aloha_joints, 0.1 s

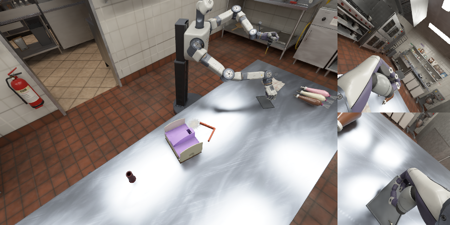R joints 61 13 -54 46 15 -77 73, 753 -232 29, 0 -1 -100, 72 -70 1, 0, tips 18 39 107, 19 52 108, 6 44 70, -9 40 63, -21 40 57. L joints 109 48 -121 105 -18 -41 -149, 705 149 378, 61 -80 1, -80 -61 -4, 0, tips 18 -31 123, 21 -40 122, 5 -34 118, -10 -39 74, -22 -37 73. Torso joints 650. Base. Camera 375 -1476 1075, -28 60 -75, 93 36 -7
[1.904, 0.840, -2.111, 1.826, -0.311, -0.712, -2.608, 0.00, 0.018, -0.031, 0.123, 0.021, -0.040, 0.122, 0.005, -0.034, 0.118, -0.010, -0.039, 0.074, -0.022, -0.037, 0.073, 1.068, 0.230, -0.938, 0.810, 0.260, -1.341, 1.274, 0.00, 0.018, 0.039, 0.107, 0.019, 0.052, 0.108, 0.006, 0.044, 0.070, -0.009, 0.040, 0.063, -0.021, 0.040, 0.057, 0.650, 0.000, 0.000, 0.000]

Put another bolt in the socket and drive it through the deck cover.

[1.897, 0.832, -2.102, 1.824, -0.304, -0.691, -2.592, 0.00, 0.022, -0.049, 0.117, 0.014, -0.024, 0.111, 0.004, -0.033, 0.117, -0.010, -0.040, 0.066, -0.022, -0.039, 0.060, 1.056, 0.246, -0.958, 0.862, 0.245, -1.356, 1.257, 0.00, 0.018, 0.041, 0.106, 0.019, 0.050, 0.107, 0.006, 0.044, 0.071, -0.010, 0.040, 0.063, -0.021, 0.040, 0.057, 0.650, 0.000, 0.000, 0.000]
